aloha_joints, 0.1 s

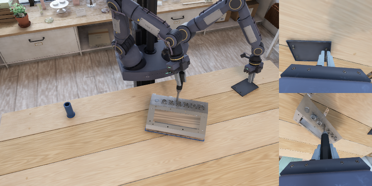R joints -37 24 -3 95 -23 52 18, 478 0 270, 34 16 -92, -43 90 0, 28. L joints 41 29 -12 97 4 30 -43, 373 553 28, 21 4 -98, -21 98 0, 7. Torso joints 457. Base. Camera 1204 -411 1092, -64 17 -75, 27 96 -1
[0.715, 0.510, -0.218, 1.687, 0.066, 0.516, -0.759, 0.07, -0.648, 0.420, -0.060, 1.652, -0.403, 0.902, 0.311, 0.25, 0.457, 0.000, 0.000, 0.000]

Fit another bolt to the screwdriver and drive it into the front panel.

[0.719, 0.517, -0.215, 1.692, 0.068, 0.504, -0.761, 0.08, -0.646, 0.428, -0.061, 1.658, -0.403, 0.893, 0.313, 0.00, 0.457, 0.000, 0.000, 0.000]
